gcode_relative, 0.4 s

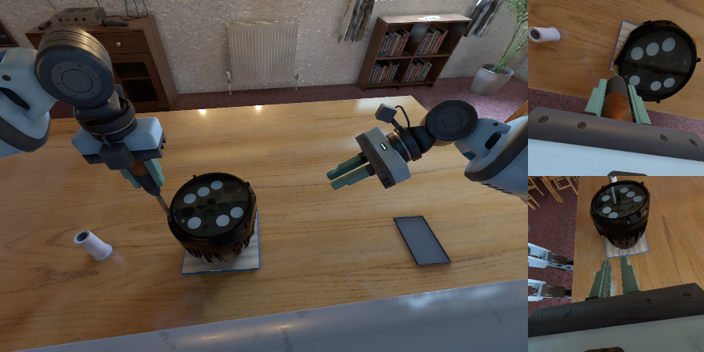R 430 -195 269, 0 81 -59, 100 1 0, 16. L 444 174 305, 1 0 -100, 0 -100 0, 30. Base. Camera 146 -10 629, 65 -8 -75, -12 -99 0

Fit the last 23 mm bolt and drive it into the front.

T2 G91 G1 X0.0 Y-0.3 Z-3.2 A0.0 B0.0 C0.0 S1.0
